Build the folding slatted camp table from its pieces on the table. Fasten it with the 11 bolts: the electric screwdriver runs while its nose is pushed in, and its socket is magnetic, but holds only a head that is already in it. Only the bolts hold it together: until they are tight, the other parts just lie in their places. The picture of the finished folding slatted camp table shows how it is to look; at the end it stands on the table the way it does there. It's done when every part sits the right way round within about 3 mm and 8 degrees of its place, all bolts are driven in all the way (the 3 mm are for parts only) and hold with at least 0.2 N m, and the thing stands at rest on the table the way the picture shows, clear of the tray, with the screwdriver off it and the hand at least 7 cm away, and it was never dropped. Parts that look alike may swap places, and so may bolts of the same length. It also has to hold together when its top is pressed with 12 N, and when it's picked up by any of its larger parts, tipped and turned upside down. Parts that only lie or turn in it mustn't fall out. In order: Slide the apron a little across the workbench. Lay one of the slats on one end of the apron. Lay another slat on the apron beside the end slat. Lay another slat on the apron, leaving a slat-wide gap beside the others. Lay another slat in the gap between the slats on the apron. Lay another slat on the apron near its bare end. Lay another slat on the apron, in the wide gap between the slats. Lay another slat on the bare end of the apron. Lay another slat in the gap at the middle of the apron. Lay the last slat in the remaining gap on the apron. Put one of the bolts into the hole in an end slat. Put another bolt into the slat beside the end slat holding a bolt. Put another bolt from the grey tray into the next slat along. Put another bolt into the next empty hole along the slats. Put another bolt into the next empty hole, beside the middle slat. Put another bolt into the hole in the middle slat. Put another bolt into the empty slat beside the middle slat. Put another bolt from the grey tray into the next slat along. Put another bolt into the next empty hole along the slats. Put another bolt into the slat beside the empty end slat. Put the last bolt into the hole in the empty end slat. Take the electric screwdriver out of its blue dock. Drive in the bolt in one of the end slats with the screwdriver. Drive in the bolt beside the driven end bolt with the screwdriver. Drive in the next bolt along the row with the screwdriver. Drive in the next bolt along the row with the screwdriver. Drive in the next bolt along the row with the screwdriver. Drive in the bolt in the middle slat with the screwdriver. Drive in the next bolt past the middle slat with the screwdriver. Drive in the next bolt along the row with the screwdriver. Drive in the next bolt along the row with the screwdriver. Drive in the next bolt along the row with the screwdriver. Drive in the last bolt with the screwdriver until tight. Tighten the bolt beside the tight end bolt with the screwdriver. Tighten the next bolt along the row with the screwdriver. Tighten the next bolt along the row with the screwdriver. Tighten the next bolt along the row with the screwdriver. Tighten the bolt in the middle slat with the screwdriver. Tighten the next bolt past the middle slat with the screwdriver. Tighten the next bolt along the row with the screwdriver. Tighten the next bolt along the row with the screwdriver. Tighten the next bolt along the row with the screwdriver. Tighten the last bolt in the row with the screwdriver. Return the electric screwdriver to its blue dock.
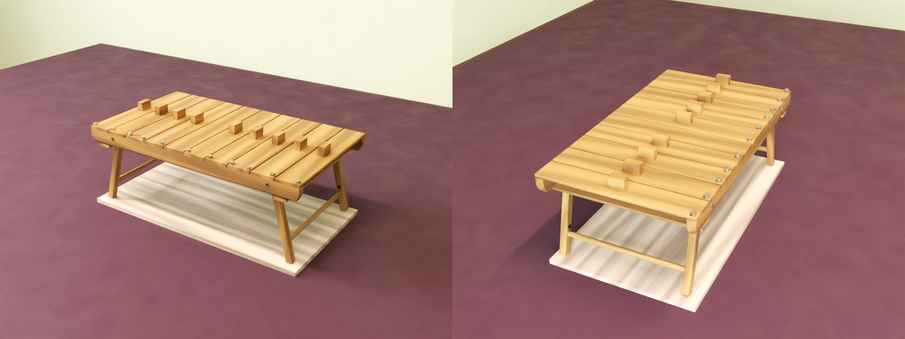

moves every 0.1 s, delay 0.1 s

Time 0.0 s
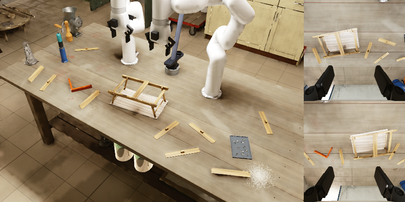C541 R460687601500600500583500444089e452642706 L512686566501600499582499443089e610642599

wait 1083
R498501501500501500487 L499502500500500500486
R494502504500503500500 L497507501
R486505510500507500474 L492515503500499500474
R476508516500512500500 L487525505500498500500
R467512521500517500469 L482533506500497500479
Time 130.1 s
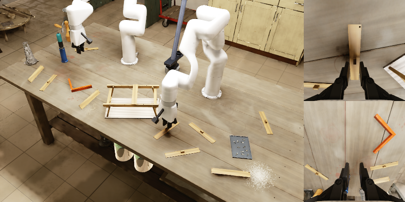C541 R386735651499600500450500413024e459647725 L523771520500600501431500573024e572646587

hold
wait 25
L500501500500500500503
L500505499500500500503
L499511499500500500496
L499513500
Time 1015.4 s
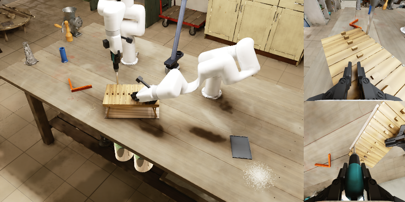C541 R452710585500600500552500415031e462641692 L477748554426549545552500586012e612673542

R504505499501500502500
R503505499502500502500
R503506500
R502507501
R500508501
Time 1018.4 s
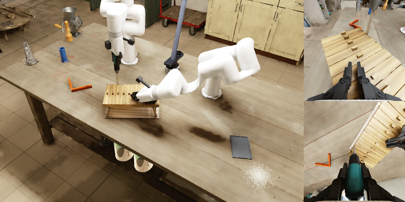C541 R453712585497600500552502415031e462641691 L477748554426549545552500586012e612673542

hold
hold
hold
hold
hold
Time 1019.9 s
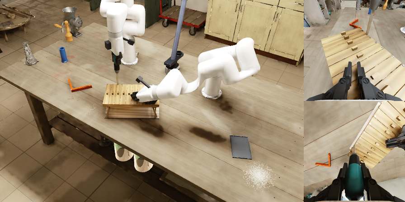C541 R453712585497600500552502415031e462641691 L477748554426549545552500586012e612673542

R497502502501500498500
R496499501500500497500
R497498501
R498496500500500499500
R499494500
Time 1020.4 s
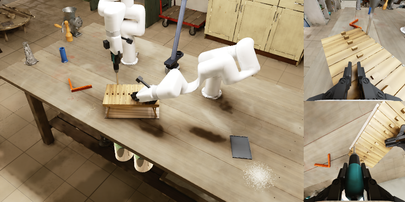C541 R452711585500600499552500415031e462641692 L477748554426549545552500586012e612673542

R499491500
R498489500
R492493500
R484496500
R480500500
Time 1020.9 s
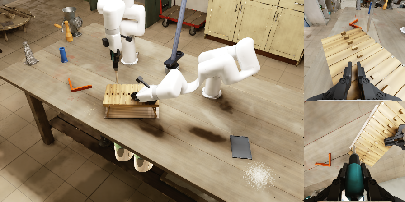C541 R450707585500600499552500415031e462641691 L477748554426549545552500586012e612673542

R483503500
R491505500
R496505501
R501504500
R500502500
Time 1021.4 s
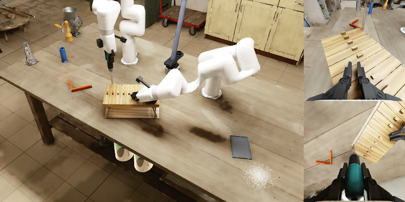C541 R444710585500600500552500415031e461641691 L477748554426549545552500586012e612673542

R500503500
R500503501
R500502501
R501503501
R502504500501500501500
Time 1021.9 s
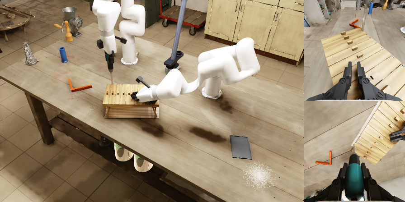C541 R444710585500600499552499415031e461641691 L477748554426549545552500586012e612673542

R503504499502500502500
R504504499502500502500
R503505500502500502500
R502506501
R501507501
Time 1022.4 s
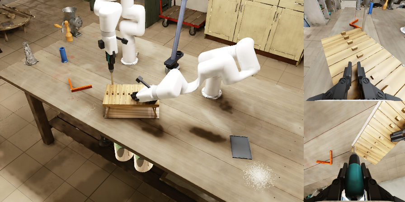C541 R445711584497600501552502415031e461641690 L477748554426549545552500586012e612673542

R500507502
R501508502
R501508502
R501509502
R500510503
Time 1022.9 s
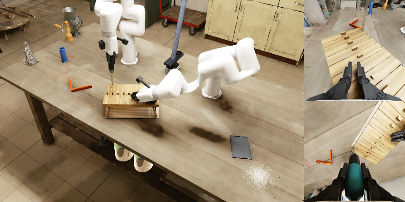C541 R445711584497600500552502415031e461641690 L477748554426549545552500586012e612673542

R500510503
hold
hold
hold
hold
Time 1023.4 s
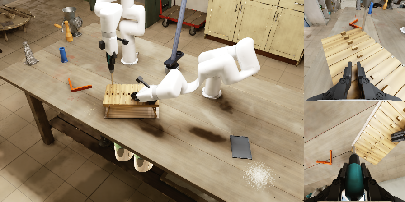C541 R445712585497600500552502415031e461641690 L477748554426549545552500586012e612673542

hold
hold
hold
hold
hold
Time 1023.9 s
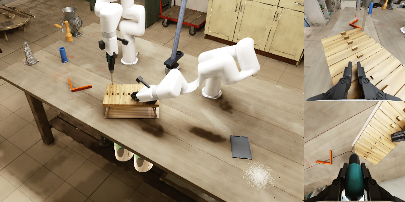C541 R445712585497600500552502415031e461641690 L477748554426549545552500586012e612673542

R501509502
hold
hold
hold
hold
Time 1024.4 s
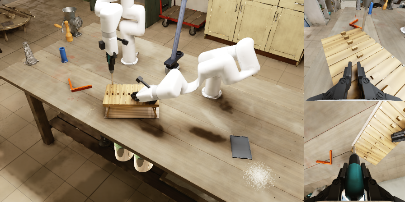C541 R445712584497600500552502415031e461641690 L477748554426549545552500586012e612673542

hold
hold
hold
hold
hold
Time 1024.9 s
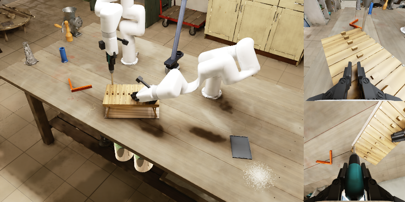C541 R445712584497600500552502415031e461641690 L477748554426549545552500586012e612673542

hold
hold
hold
hold
hold
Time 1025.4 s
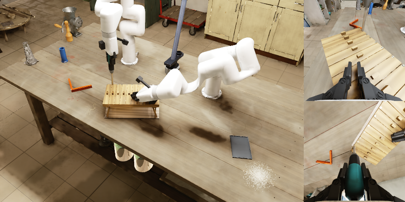C541 R445712584497600500552502415031e461641690 L477748554426549545552500586012e612673542

hold
hold
hold
hold
hold
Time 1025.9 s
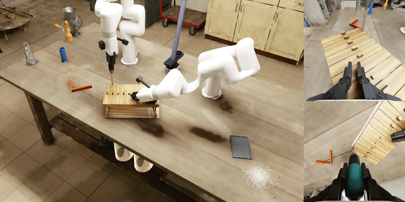C541 R445712584497600500552502415031e461641690 L477748554426549545552500586012e612673542

hold
hold
hold
hold
R500508502
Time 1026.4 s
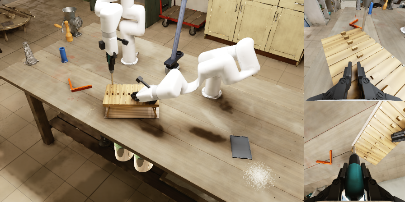C541 R445712584497600500552502415031e461641690 L477748554426549545552500586012e612673542

R499506502501500499500
R497502502500500498500
R497499502500500497500
R497497501500500498500
R499497501
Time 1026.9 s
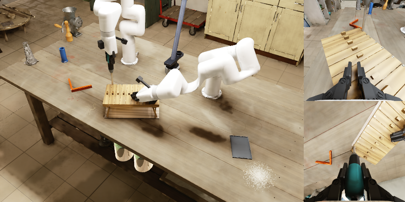C541 R444711585500600500553500415031e461641691 L477748554426549545552500586012e612673542

R499494500
R499491500
R497489500
R491493500
R485496500
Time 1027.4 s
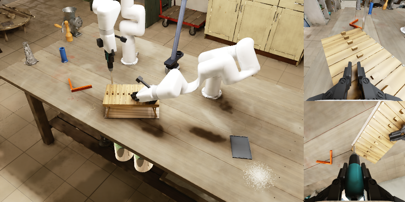C541 R443708585500600500553500415031e461641690 L477748554426549545552500586012e612673542

R481499500
R484502499
R489504499
R497505500
R500504500
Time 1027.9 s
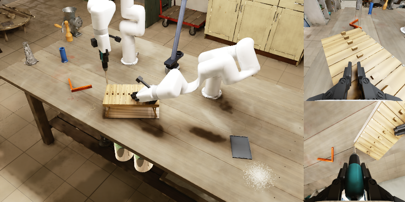C541 R436709585500600500552500415031e460641689 L477748554426549545552500586012e612673542

R501503500
R500502500
R501503501
R501504502
R501505502
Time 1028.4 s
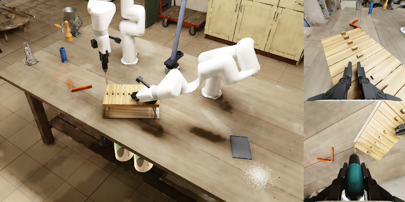C541 R436710585500600499552500415031e460641690 L477748554426549545552500586012e612673542

R502505501501500500500
R503505499502500501500
R504506499502500502500
R504506500502500502500
R502506501
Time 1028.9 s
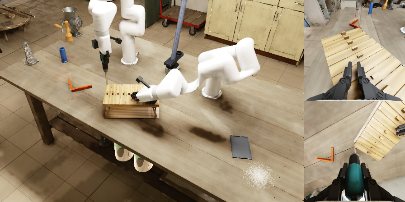C541 R437710585497600500552502415031e460641689 L477748554426549545552500586012e612673542

R501507501
R500508501
R499509502
R498510504
R501511503
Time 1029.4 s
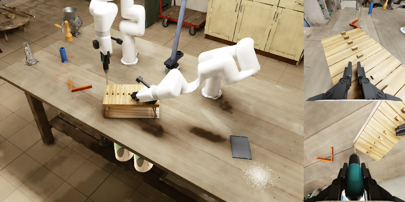C541 R437711585497600500552502415031e460641689 L477748554426549545552500586012e612673542

R501512502
R499513502
hold
hold
hold
